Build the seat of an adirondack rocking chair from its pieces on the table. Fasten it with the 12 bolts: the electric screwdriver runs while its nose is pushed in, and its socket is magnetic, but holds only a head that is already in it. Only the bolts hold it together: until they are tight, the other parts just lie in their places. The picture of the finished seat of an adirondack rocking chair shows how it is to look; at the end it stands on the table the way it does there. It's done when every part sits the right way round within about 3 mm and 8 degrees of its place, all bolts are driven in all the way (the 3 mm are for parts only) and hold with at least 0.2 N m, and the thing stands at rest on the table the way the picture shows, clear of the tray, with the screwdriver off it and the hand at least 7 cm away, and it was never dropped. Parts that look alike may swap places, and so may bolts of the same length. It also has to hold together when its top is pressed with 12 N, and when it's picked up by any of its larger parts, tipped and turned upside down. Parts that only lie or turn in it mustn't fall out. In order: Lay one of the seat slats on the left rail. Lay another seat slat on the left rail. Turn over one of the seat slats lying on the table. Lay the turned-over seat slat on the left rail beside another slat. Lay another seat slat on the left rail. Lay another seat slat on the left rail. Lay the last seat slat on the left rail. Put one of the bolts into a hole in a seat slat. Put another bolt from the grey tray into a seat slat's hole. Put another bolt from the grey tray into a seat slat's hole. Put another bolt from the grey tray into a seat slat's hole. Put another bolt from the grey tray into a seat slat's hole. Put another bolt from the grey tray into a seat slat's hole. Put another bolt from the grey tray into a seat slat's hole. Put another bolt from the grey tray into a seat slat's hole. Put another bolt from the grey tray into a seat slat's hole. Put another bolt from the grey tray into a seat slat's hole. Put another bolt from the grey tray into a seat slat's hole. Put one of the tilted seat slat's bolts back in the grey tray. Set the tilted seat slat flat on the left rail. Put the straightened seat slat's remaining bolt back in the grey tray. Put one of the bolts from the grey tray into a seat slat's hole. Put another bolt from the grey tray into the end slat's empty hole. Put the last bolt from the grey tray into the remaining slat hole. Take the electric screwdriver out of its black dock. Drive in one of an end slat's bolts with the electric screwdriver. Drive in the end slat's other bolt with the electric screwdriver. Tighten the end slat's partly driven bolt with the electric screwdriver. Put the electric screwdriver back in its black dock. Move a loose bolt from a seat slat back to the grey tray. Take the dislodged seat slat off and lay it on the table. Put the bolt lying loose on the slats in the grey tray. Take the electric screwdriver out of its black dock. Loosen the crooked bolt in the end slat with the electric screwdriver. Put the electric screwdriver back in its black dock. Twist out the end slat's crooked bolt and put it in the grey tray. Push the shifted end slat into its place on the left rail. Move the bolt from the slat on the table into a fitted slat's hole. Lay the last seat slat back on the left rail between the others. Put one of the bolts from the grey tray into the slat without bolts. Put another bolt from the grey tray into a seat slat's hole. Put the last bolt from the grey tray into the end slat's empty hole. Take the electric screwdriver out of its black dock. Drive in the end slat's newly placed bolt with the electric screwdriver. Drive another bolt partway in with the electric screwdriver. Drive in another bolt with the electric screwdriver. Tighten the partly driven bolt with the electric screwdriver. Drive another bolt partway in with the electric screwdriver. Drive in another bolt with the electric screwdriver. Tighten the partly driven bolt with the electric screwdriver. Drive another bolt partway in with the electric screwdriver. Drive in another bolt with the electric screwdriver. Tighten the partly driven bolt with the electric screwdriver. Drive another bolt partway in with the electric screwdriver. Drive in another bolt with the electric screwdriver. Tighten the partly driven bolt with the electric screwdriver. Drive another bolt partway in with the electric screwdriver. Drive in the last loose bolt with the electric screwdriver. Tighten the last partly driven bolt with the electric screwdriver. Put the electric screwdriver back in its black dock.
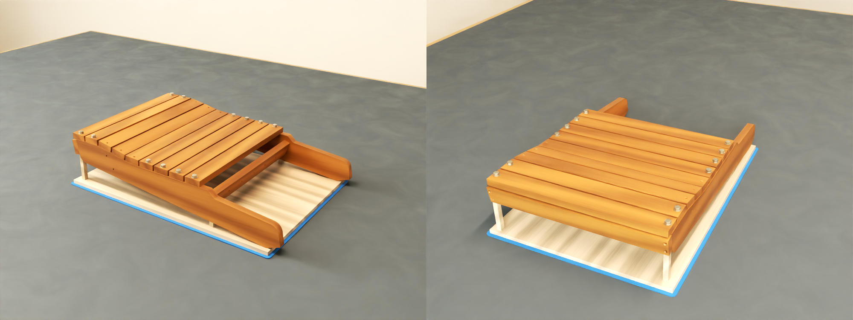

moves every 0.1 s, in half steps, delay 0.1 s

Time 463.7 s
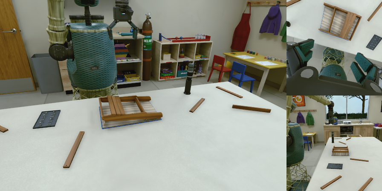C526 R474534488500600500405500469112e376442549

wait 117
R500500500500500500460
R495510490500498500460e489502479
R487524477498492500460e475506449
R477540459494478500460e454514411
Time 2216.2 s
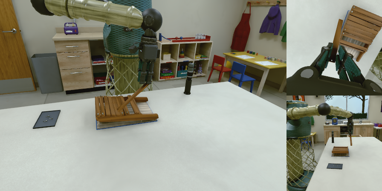C526 R502566432492599494470503595020e393493471

R526478534509504477500
R524482533509504477500
R524484531509502479500
R522486529509502479500
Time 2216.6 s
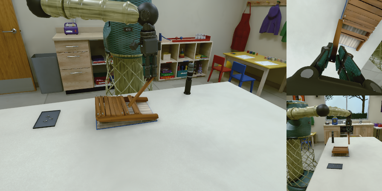C526 R508561439508600500472502596020e388496472

R520488527507502482500
R518490525505502484500
R518494525505502486500
R517500523505502488500e488526503
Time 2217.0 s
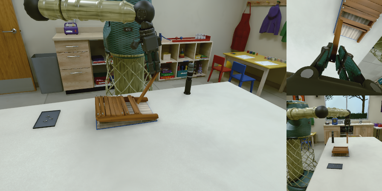C526 R513558446523597505474501597020e383499473

R513508517503500490500
R507522510502500496500
R502526502
R500524500
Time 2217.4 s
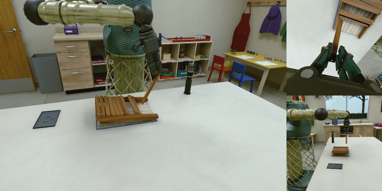C526 R515560449528596507475500597020e382504473

R500514500
hold
hold
hold
hold
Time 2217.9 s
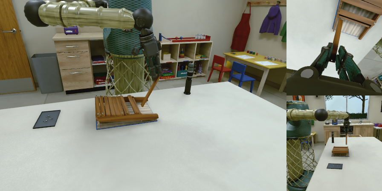C526 R515564449528596507475500597020e382505473

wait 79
R498504500
R496508500
R494510498
R494508498
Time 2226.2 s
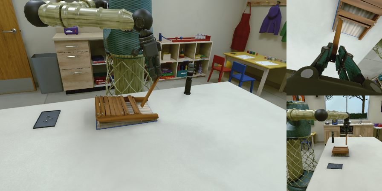C526 R514565449528596507475500597020e381506474

R494510498
R496510498
R496510498
R494508498
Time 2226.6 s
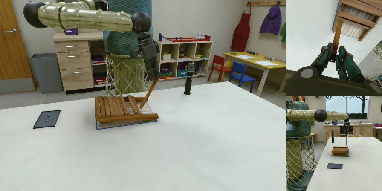C526 R513567448528596507475500597020e380507474

R494510500
R496510500
R496508498
R496506498
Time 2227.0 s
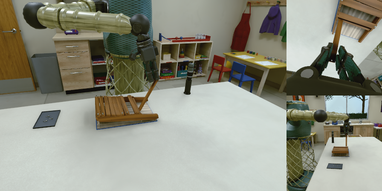C526 R512569448528596507475500597020e379508474

R498504500
R498502500
hold
hold
